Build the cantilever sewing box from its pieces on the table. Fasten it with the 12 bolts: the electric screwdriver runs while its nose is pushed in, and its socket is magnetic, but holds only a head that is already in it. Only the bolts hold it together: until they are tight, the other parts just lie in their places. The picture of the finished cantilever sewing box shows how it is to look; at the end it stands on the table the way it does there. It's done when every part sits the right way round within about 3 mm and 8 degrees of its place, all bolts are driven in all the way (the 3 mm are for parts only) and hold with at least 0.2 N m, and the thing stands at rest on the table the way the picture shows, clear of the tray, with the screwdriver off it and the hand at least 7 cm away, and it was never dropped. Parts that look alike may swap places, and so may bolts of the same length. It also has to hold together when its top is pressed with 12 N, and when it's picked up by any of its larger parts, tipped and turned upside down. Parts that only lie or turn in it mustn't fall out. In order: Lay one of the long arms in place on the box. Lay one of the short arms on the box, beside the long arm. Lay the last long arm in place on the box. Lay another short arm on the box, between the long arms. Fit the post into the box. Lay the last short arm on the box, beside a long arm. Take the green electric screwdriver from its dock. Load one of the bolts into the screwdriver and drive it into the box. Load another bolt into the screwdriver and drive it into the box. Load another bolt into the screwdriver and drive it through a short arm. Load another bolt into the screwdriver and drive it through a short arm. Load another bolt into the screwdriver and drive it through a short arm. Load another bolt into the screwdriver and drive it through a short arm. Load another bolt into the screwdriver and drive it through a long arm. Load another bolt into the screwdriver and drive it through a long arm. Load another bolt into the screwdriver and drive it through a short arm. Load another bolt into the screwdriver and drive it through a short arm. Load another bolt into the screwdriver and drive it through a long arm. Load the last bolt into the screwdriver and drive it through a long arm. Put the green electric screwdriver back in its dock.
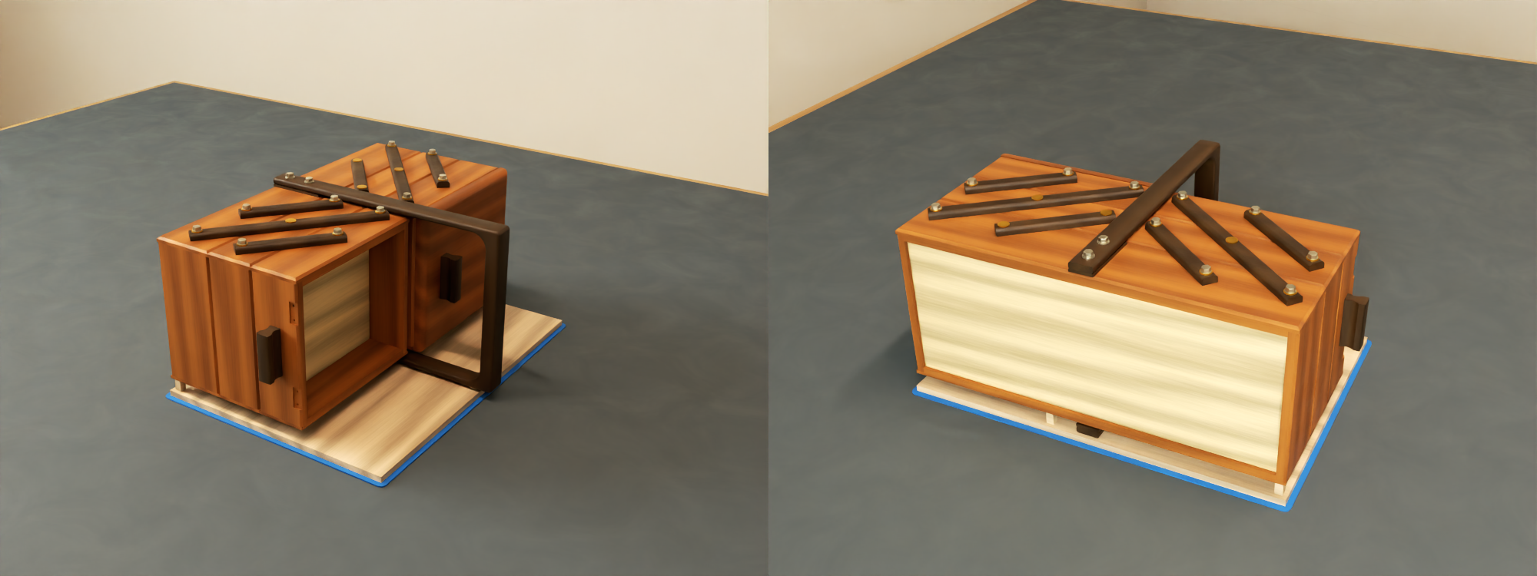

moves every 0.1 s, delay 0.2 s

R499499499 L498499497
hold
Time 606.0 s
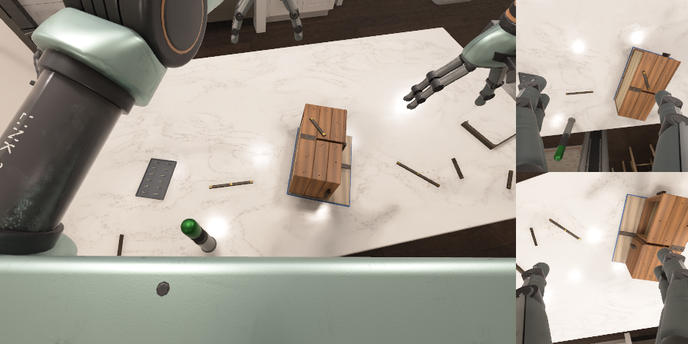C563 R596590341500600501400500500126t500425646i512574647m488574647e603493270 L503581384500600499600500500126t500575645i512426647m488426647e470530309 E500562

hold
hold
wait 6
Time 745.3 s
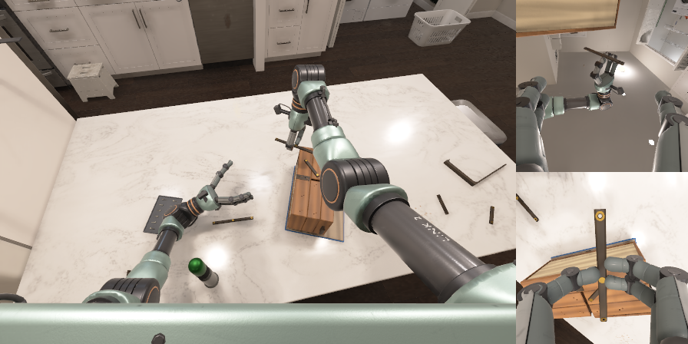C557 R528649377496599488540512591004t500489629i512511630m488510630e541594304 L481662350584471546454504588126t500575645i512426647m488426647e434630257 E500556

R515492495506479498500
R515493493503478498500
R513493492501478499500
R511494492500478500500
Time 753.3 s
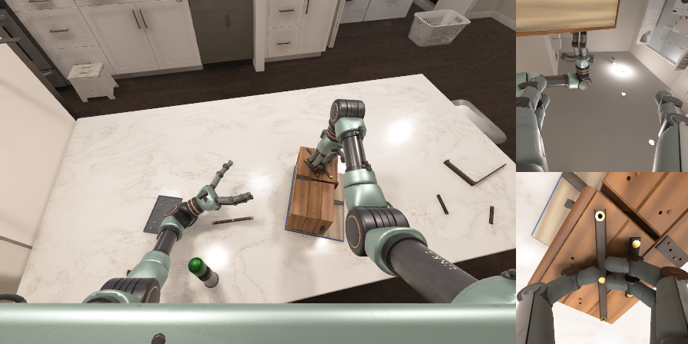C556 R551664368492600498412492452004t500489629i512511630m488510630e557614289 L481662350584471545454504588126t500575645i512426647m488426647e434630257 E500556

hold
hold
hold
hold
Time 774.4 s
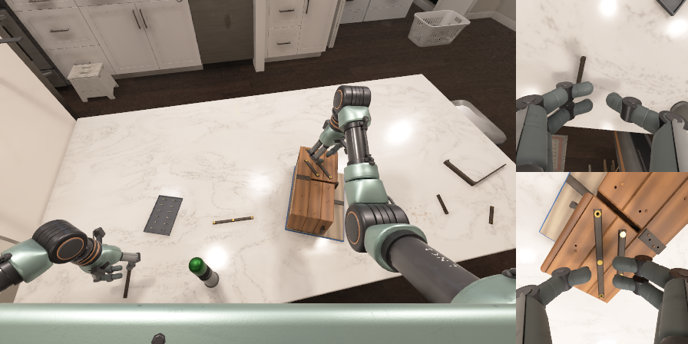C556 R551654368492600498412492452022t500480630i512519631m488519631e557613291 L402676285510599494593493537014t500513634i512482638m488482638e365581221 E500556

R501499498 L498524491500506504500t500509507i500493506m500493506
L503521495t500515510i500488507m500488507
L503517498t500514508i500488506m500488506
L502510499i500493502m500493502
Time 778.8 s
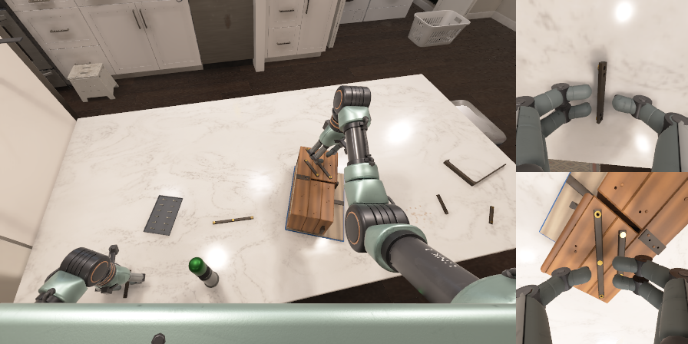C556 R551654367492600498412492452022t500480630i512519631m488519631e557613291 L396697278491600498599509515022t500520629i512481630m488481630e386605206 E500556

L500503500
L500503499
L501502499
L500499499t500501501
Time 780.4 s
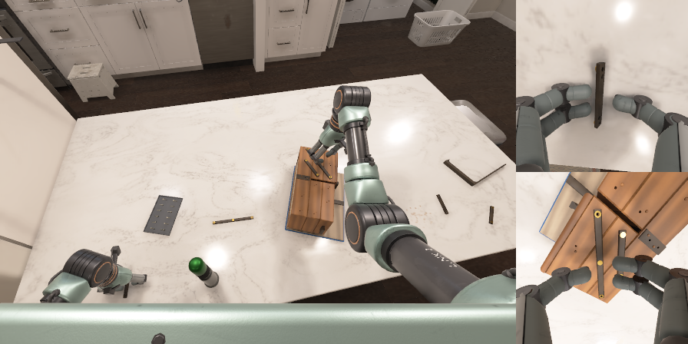C556 R551654368492600498412492452022t500480630i512519631m488519631e557613291 L397698278491600498599509515023t500520630i512481630m488481630e388607206 E500556

L505499501
L505499501t500500499
L504499500
L504499499
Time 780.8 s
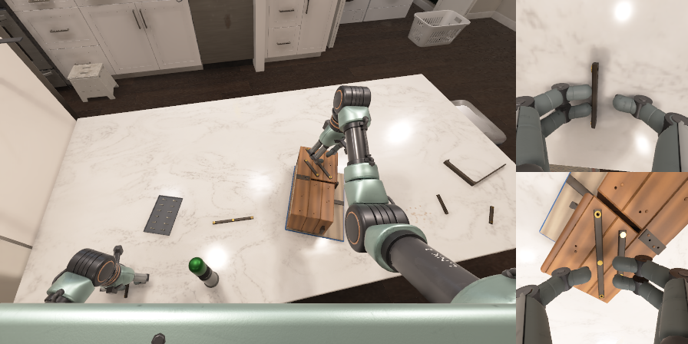C556 R551654368492600498412492452022t500480630i512519631m488519631e557613291 L398698279492600498599509515023t500521630i512481630m488481630e390608205 E500556

L504499499
L504500499
L503499500t500503500i500497500m500497500
L502497500
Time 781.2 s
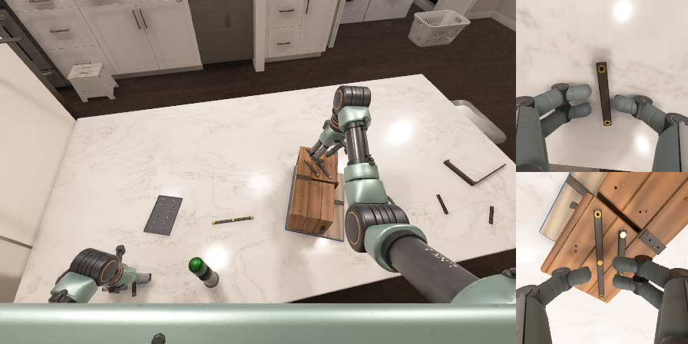C556 R551654368492600498412492452022t500480630i512519631m488519631e557613291 L400698279491600498599509515023t500520629i512481630m488481630e392609205 E500556

L500496500
L499495499
L499495499
L500496499
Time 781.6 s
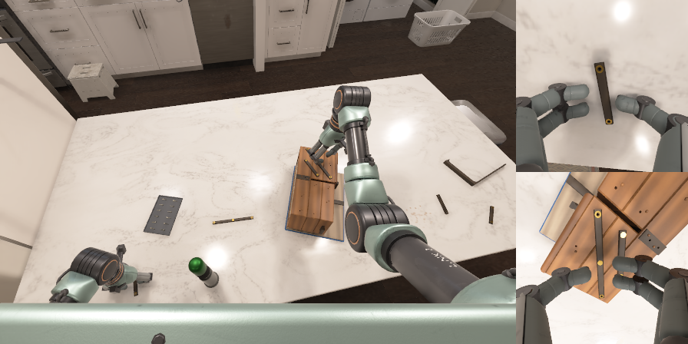C556 R551654367492600498412492452022t500480630i512519631m488519631e557613291 L400697279491600498599509515028t500523629i512478630m488478630e392610205 E500556

L500497499
hold
L500498499
hold
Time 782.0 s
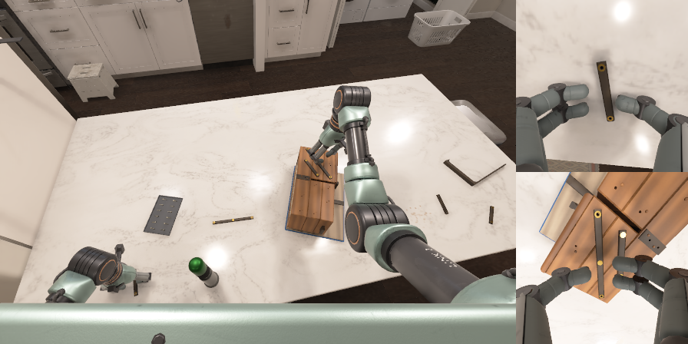C556 R551654368492600498412492452022t500480630i512519631m488519631e557613291 L400696279491600498599509515028t500523629i512478630m488478630e390608205 E500556

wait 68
Lt500497500i500502500m500502500
L501500499500498499500t500496499
L503500500500494496500t500492497i500505498m500505498
L504501501501492495500t500488495i500509496m500509496
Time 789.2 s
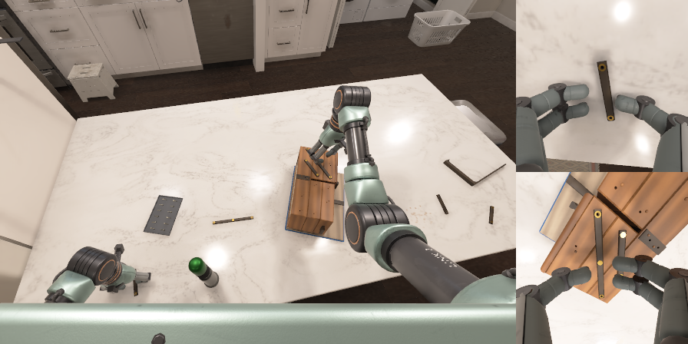C556 R551654367492600498412492452022t500480630i512519631m488519631e557613291 L400696279492600498598509515026t500522629i512479630m488479630e390608205 E500556

L504501500502491495500t500484492i500513494m500513494
L503501499501494496500t500486493i500512495m500512495
L502502500t500490496i500509497m500509497
L501503500t500511507i500494505m500494505
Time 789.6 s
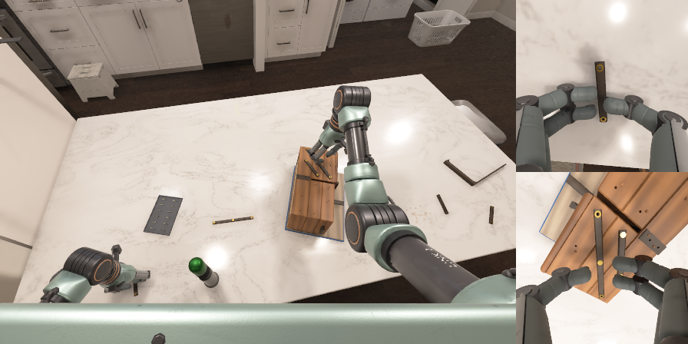C556 R551654367492600498412492452022t500480630i512519631m488519631e557613291 L401697279499600499596502526002t500508623i512489626m488489626e388607206 E500556

L501504499i500492506m500492506
L500503499t500511507
L500499499
Li500496503
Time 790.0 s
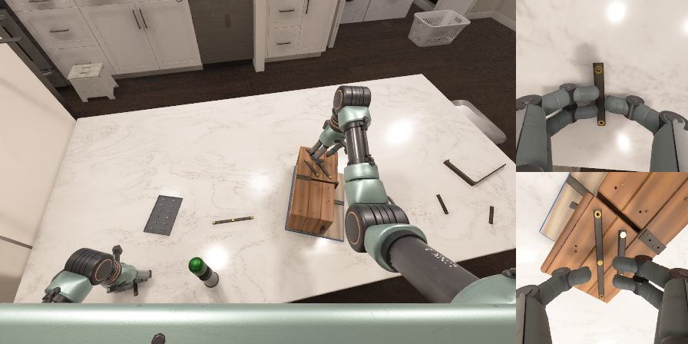C556 R551654368492600498412492452022t500480630i512519631m488519631e557613291 L401698280500600499596501527009t500514628i512488628m488487630e389608206 E500556

Li500496503
Li500496503
Li500495503
hold
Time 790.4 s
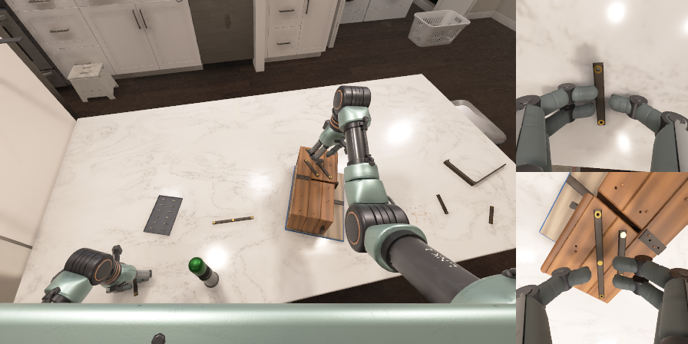C556 R551654368492600498412492452022t500480630i512519631m488519631e557613291 L401698280500600499596501527013t500516630i512487629m488485631e389607206 E500556

Li500500499
Li500502499
Lt500498499m500501500
Lt500497498i500503499m500502499
hold
Lt500498499
L501500499m500501500
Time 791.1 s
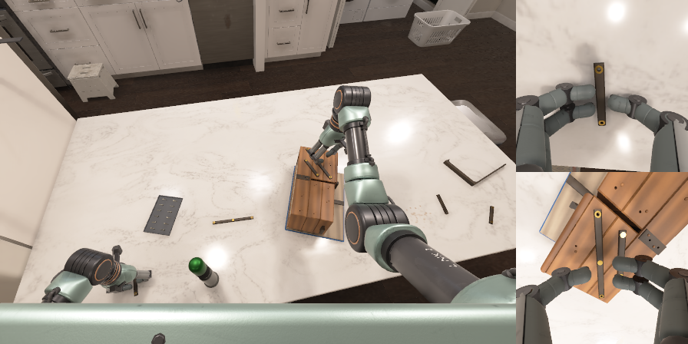C556 R551654368492600498412492452022t500480630i512519631m488519631e557613291 L401698280500600498596501527013t500515629i512485631m488485631e389607206 E500556

Lt500499500m500501500
Lt500499500i500501500m500501500
L500499499t500499500m500501500
Lt500499500i500502500m500501500
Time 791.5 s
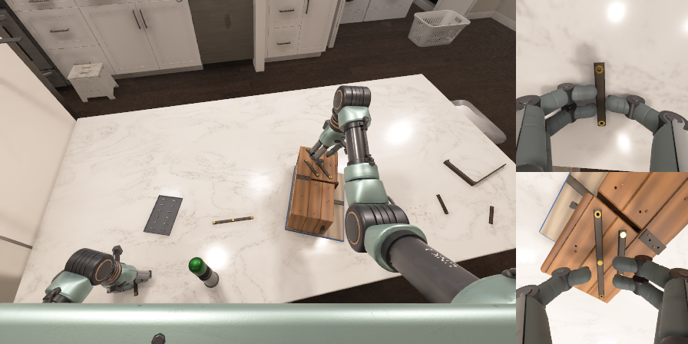C556 R551654367492600498412492452022t500480630i512519631m488519631e557613291 L401699280500600498596501527009t500512628i512486630m488487630e389608206 E500556

Lt500499500m500501500
Lt500499500m500501500
Lt500499500m500501500
Lt500499500m500501500
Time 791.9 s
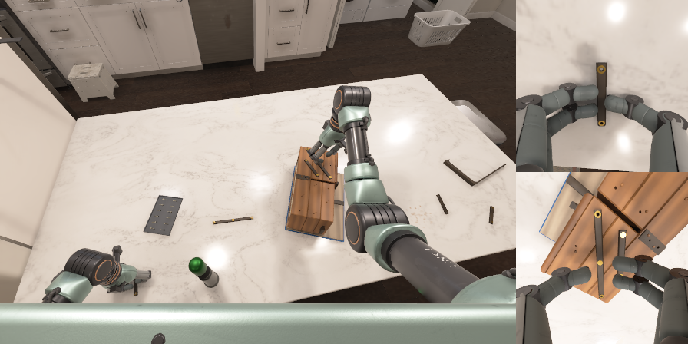C556 R551654367492600498412492452022t500480630i512519631m488519631e557613291 L401699279500600498596501527006t500511628i512488630m488488630e389608206 E500556

Li500501500
Lt500498500m500502500
hold
Lt500498499i500502499
hold
Lm500503499
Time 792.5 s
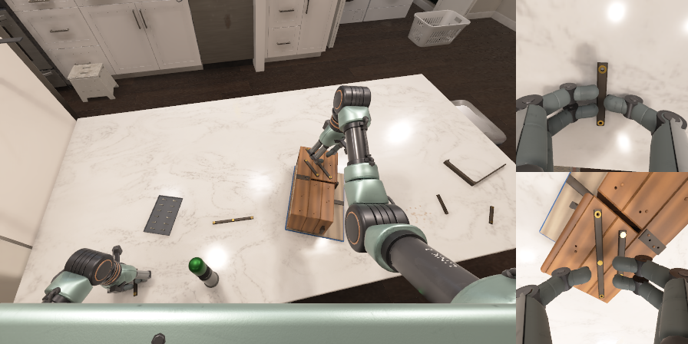C556 R551654368492600498412492452022t500480630i512519631m488519631e557613291 L401699280500600499596501527005t500511629i512488630m488489630e389607206 E500556

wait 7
Li500501500
hold
hold
hold
hold
hold
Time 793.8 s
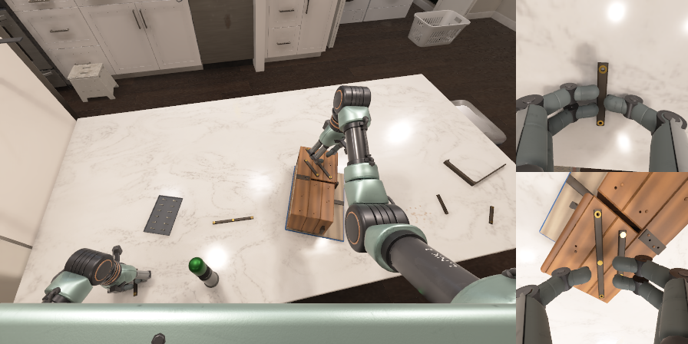C556 R551654368492600498412492452022t500480630i512519631m488519631e557613291 L401699280500600498596501527005t500511629i512489630m488489631e389607206 E500556

hold
hold
hold
hold
hold
Lm500503498
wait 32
R501498501
R500494508 L500498499
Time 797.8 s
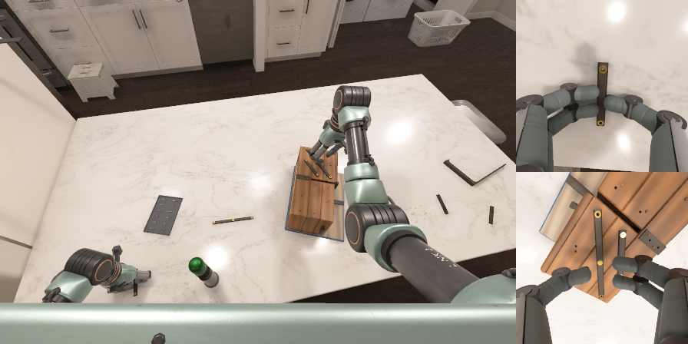C556 R551654368492600498412492452022t500480630i512519631m488519631e557613291 L401699279500600499596501527005t500511629i512489630m488489630e389607206 E500556

R500491515 Lt500497499
R500489520 L500498500
R501490521
R501489519 L501497500
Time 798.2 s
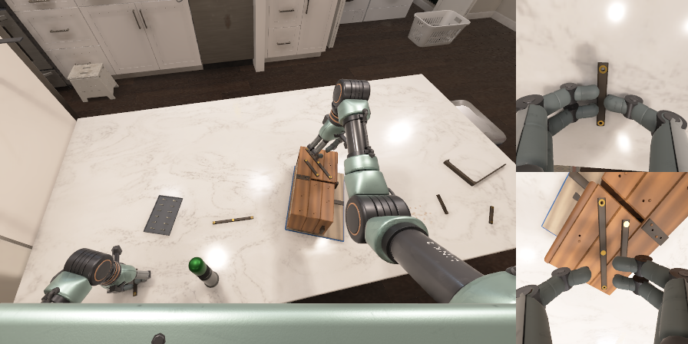C556 R551652372492600498412492452022t500480630i512519631m488519631e557609294 L401698279500600499596501527005t500511629i512489630m488489630e388607206 E500556

R501490514 L501496500
R501494507 L500495499
R501498501 L500493498
L501489498
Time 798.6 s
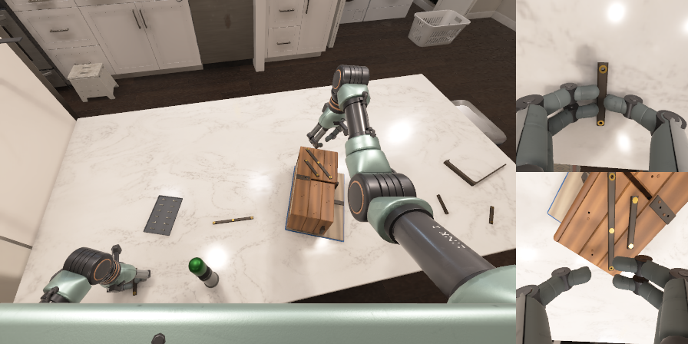C556 R551648380492600498412492452022t500480630i512519631m488519631e557601302 L401697280500600499596501527005t500511629i512489631m488489630e388607206 E500556

L502485501
L501478511t500497498
L501471522
L501467527
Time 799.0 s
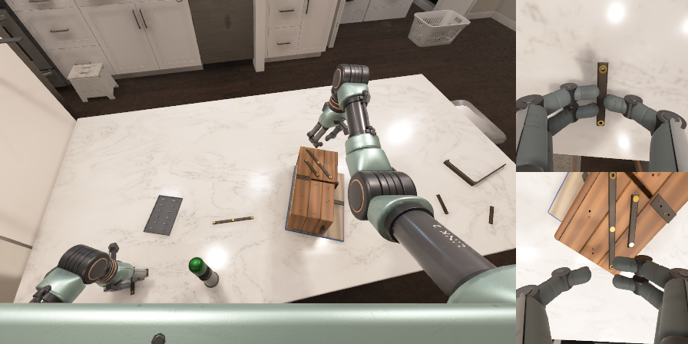C556 R551648380492600498412492452022t500480630i512519631m488519631e557600302 L401692280500600498596501527005t500511629i512489631m488489630e384603207 E500556

L501465528
L502464527
L502464526
L500465522
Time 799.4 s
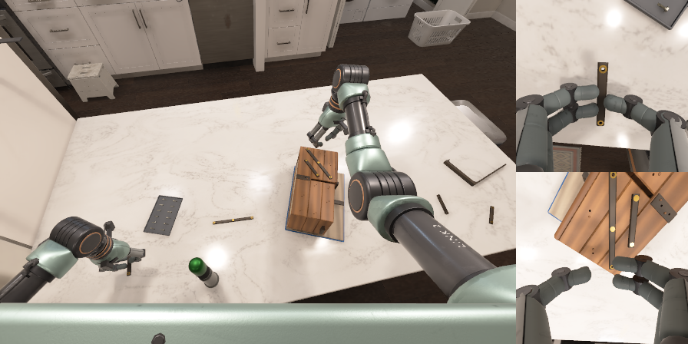C556 R551648380492600498412492452022t500480630i512519631m488519631e557600302 L402678292500600499596501527005t500511629i512489631m488489630e377600216 E500556

L499469517
L500474514
L501479511
L501489505
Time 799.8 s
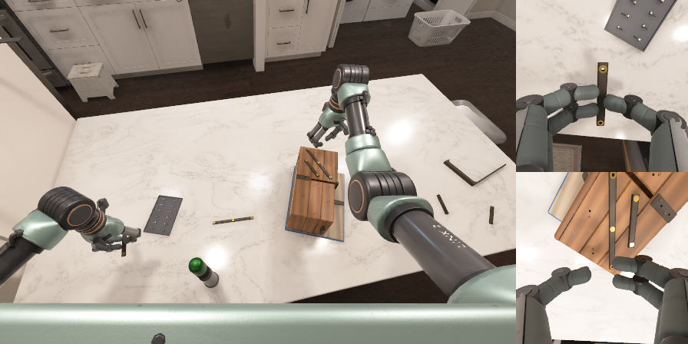C556 R551648380492600498412492452022t500480630i512519631m488519631e557600302 L401664302500600498596501527005t500511629i512489631m488489630e372597225 E500556

hold
hold
hold
hold
hold
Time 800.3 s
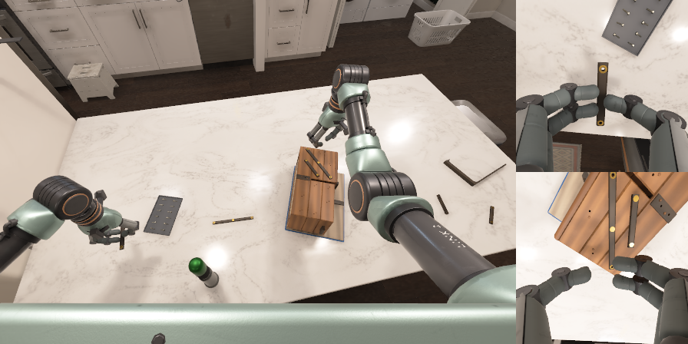C556 R551648380492600498412492452022t500480630i512519631m488519631e557600302 L402660304500600498596501527005t500511629i512489631m488489630e371596229 E500556

L501498499
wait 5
Li500500501
hold
hold
Lt500498498i500502498
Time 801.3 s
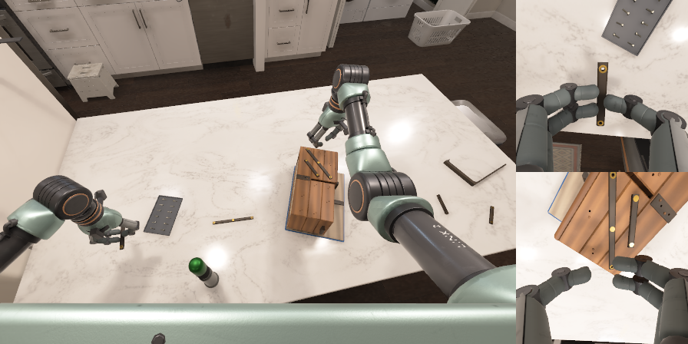C556 R551648380492600498412492452022t500480630i512519631m488519631e557600302 L402660304500600498596501527005t500511629i512489631m488489630e371596229 E500556

Lm500503499
Li500501499m500503498
Lt500497498
hold
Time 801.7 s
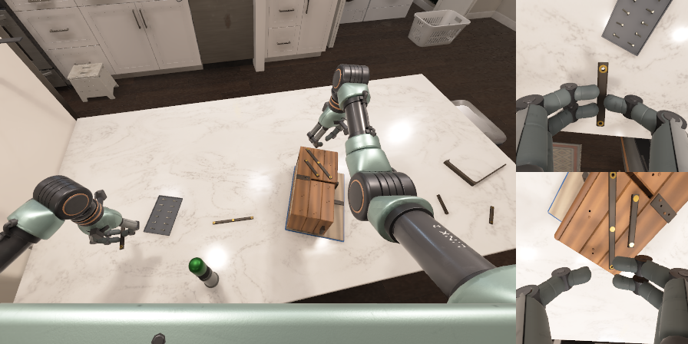C556 R551648380492600498412492452022t500480630i512519631m488519631e557600302 L402660304500600498596501527005t500511629i512489631m488489630e371596229 E500556

hold
hold
B500497500
B500490500
B500480500
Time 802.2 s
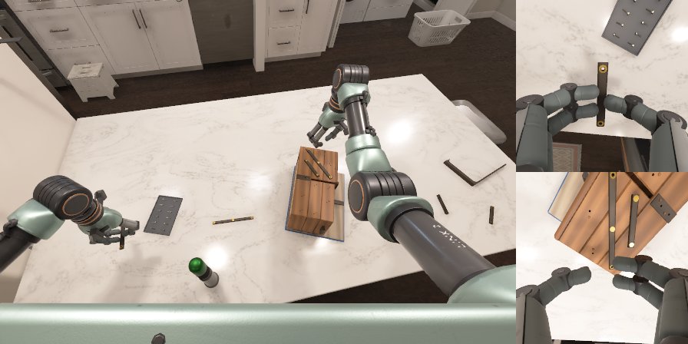C556 R551648380492600498412492452022t500480630i512519631m488519631e557600302 L402660304500600498596501527005t500511629i512489631m488489630e371596229 E500556

B500470501
B500462501
B500454500
B500448500
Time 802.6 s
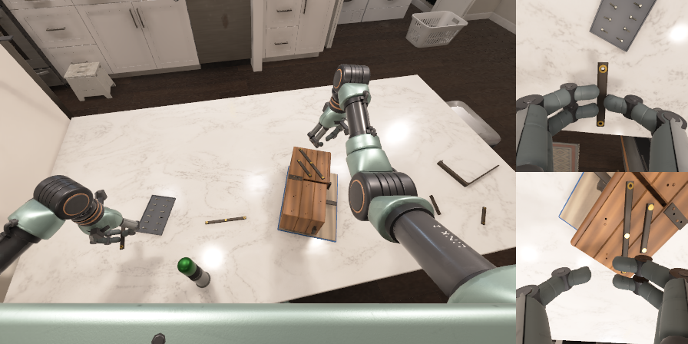C556 R552648380493600498412493452022t500480630i512519631m488519631e556600302 L403660304500600498596500527005t500511629i512489631m488489630e371596229 E500556

B501442501
B501438501
B500434501
B500432501
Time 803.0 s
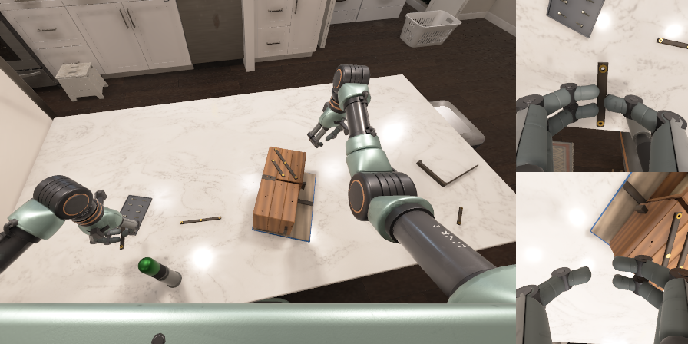C556 R551648380492600498412493452022t500480630i512519631m488519631e554600302 L402660304500600498596501527005t500511629i512489631m488489630e368596229 E500556

B500431501
B500431501
B500433501
B501436501
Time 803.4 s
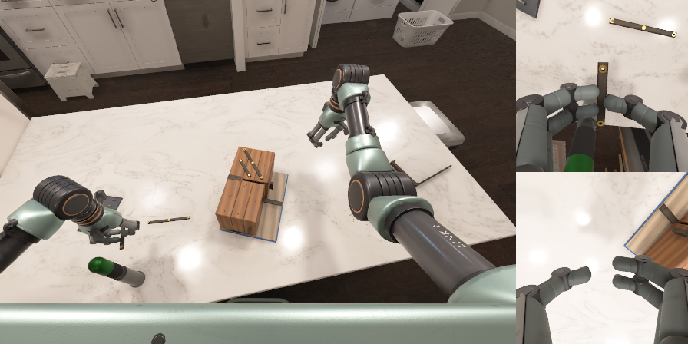C556 R551648380492600498412492452022t500480630i512519631m488519631e553600302 L402660304500600498596501527005t500511629i512489631m488489630e367596229 E500556

B501441501
B500447501
B500454500
B500462500
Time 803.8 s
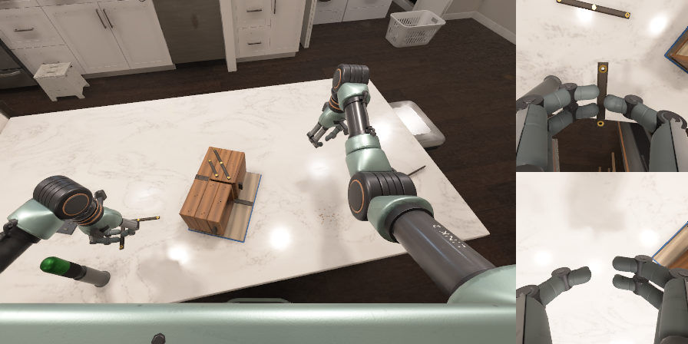C556 R551648380492600498412492452022t500480630i512519631m488519631e556600302 L401660304500600498596501527005t500511629i512489631m488489630e371596229 E500556

B500470501
B500480501
B500489500
hold
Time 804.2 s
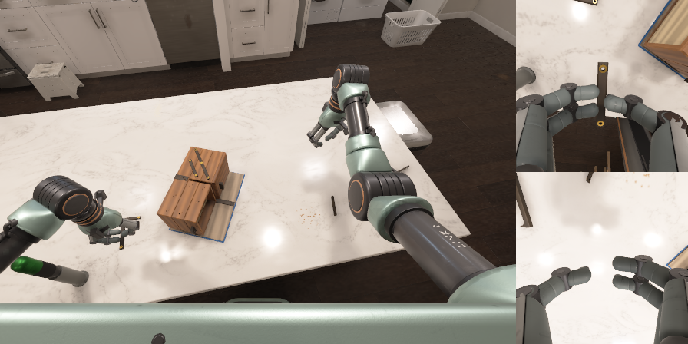C556 R550648380492600498412492452022t500480630i512519631m488519631e554600302 L401660304499600498596501527005t500511629i512489631m488489630e369596229 E500556

hold
hold
hold
hold
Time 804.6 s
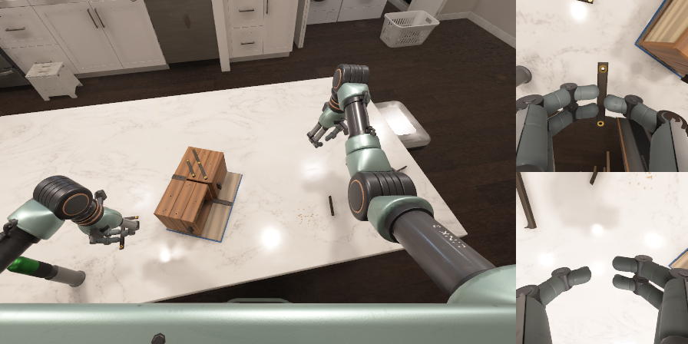C556 R551648380492600498412492452022t500480630i512519631m488519631e557600302 L402660304500600498596501527005t500511629i512489631m488489630e371596229 E500556

hold
hold
hold
hold
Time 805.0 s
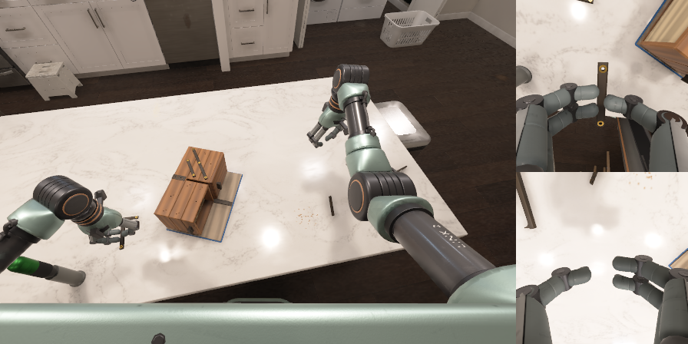C556 R551648380492600498412492452022t500480630i512519631m488519631e557600302 L402660304500600498596501527005t500511629i512489631m488489630e371596229 E500556

hold
hold
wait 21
L499498504
L498496515500498500500
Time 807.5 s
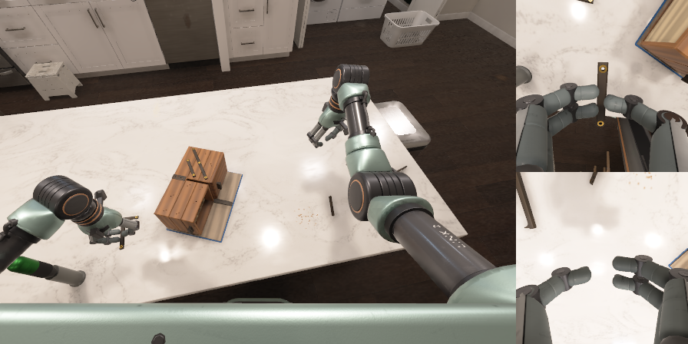C556 R551648380492600498412492452022t500480630i512519631m488519631e557600302 L402660304500600498596501527005t500511629i512489631m488489630e371596229 E500556

L496496526500496500500
L495498535501496500500
L496501541501495500500
L499503545500494500500
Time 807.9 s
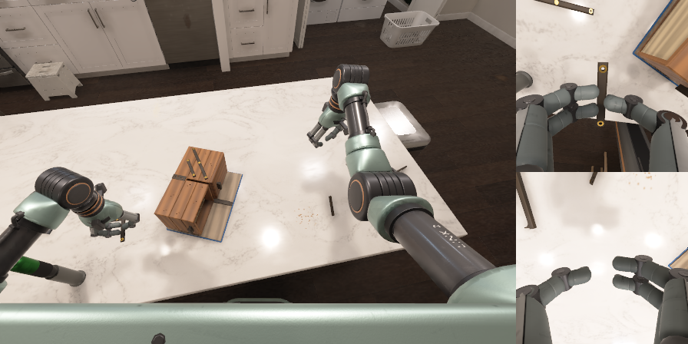C556 R551648380492600498412493452022t500480630i512519631m488519631e557600302 L400659311500600498595500530005t500511629i512489631m488489630e377604233 E500556

L505504547500495501500
L512503547500496502500
L518498544500497502500
L520491542501499501500
